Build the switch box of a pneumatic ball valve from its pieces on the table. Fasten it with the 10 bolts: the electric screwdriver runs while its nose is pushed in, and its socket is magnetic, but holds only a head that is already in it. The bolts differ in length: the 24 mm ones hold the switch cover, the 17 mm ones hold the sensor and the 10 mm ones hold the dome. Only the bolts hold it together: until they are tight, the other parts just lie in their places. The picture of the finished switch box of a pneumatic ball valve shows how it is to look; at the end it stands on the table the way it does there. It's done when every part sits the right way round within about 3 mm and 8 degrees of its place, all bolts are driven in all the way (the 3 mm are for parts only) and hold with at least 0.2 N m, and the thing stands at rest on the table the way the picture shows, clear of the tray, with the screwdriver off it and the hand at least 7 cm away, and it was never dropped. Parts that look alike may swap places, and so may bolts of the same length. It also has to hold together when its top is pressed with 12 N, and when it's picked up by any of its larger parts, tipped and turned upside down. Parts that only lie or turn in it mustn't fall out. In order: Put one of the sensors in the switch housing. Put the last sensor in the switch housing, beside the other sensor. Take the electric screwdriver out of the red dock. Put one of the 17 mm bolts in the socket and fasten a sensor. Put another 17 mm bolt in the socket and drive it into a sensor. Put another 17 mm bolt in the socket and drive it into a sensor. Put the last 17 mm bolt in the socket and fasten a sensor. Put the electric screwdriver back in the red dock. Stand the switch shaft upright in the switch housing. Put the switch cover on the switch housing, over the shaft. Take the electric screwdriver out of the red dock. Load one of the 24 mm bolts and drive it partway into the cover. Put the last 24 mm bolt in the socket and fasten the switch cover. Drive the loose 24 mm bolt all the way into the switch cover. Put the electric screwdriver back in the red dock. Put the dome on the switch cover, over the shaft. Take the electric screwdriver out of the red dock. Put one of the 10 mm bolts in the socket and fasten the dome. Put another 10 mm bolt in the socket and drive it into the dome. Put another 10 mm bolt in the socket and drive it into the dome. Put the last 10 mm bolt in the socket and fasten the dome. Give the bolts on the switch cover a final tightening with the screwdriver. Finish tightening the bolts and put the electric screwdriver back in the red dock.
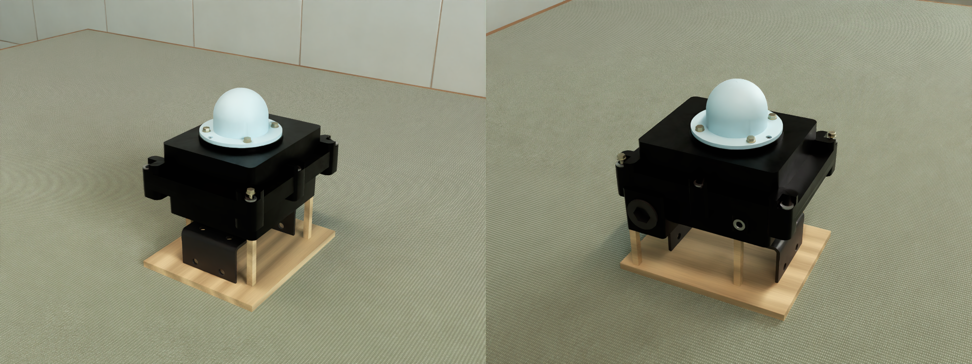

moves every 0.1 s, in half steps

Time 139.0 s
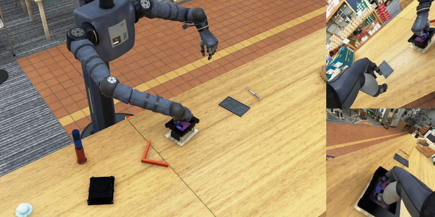C542 R515832597484598513561499579013t516525624i516562625m506544567r490541559l479541554e437764584 L554786676501600500443500582017t515475625i515431625m507457574r490460566l478461559e536776767

hold
hold
R500500500
hold
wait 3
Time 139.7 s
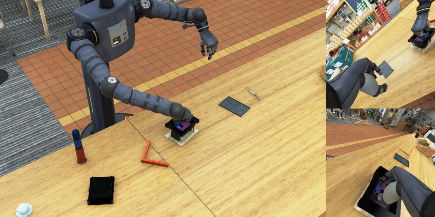C542 R515833597484598513561499579013t516525624i516562625m506544567r490541559l479541554e437765584 L554786676501600500443500582017t515475625i515431625m507457574r490460566l478461559e536776767

hold
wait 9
R500498500
R502496499
hold
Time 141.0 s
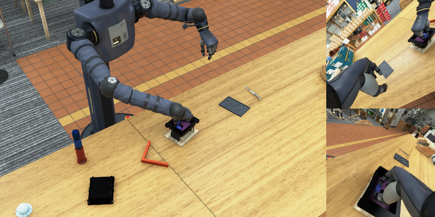C542 R515832597484598513561499579013t516525624i516562625m506544567r490541559l479541554e437765584 L554786676501600500443500582017t515475625i515431625m507457574r490460566l478461559e536776767

R501500502
R501504502
hold
hold
